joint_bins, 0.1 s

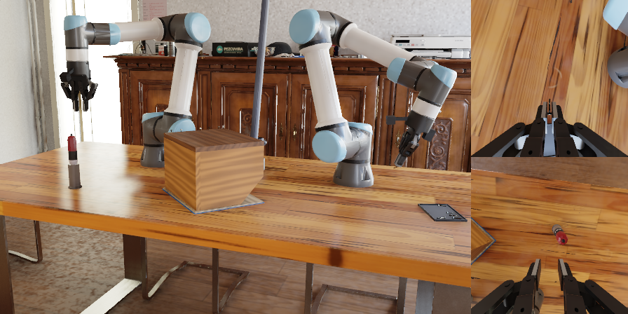R joints -27 -12 108 96 90 -33, 480 -482 302, 0 0 -100, 11 -99 0, 27. L joints -66 -17 129 94 80 -146, 325 588 164, 3 -35 -94, -98 -20 5, 6. Camera 1868 602 491, -92 -33 -22, -34 94 0

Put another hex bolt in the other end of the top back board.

128 128 128 128 128 128 81 145 119 129 129 132 146 1
